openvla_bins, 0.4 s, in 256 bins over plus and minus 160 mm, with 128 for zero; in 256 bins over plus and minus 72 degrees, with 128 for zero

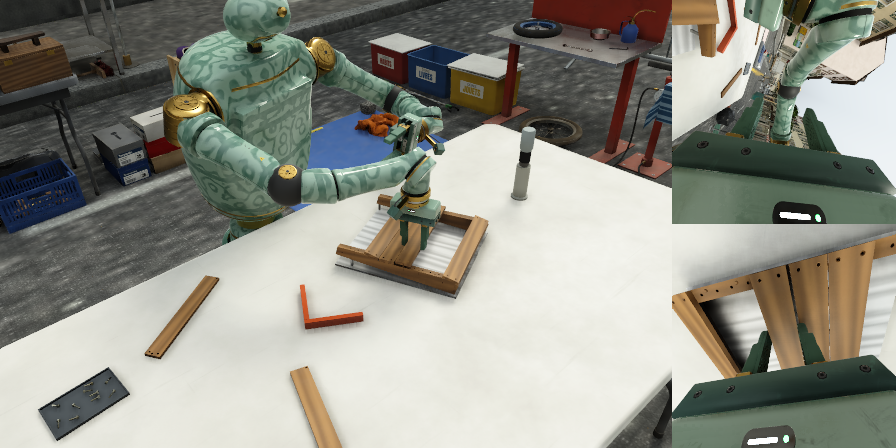R 192 44 1365, 6 82 57, -89 -22 40, 38. L 130 -183 1400, -59 49 -64, 9 -75 -65, 56. Base. Camera 893, -6 -82 -57

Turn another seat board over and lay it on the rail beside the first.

127 129 129 128 129 129 74 128 128 128 128 128 128 131 128 128 128
